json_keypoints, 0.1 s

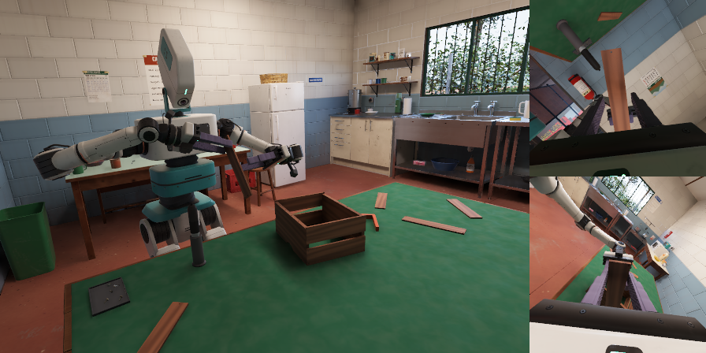R 439 -14 384, 19 93 -33, 87 0 50, 46. L 479 38 315, 0 -100 0, 87 0 50, 62. Base. Camera 1322 -583 555, -74 62 -26, 65 75 -5
{"right": {"points": [416.4, -125.4, 423.1, 410.4, -14.2, 367.6, 467.5, -14.2, 400.5]}, "left": {"points": [479.0, 158.0, 315.6, 514.9, 38.1, 335.9, 443.9, 37.9, 294.9]}, "base": [0.0, 0.0, 0.000]}

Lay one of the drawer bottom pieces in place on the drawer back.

{"right": {"points": [416.4, -125.5, 423.2, 414.8, -14.3, 370.1, 463.2, -14.3, 398.1]}, "left": {"points": [478.8, 156.4, 315.5, 516.0, 36.5, 336.6, 442.4, 36.3, 294.1]}}
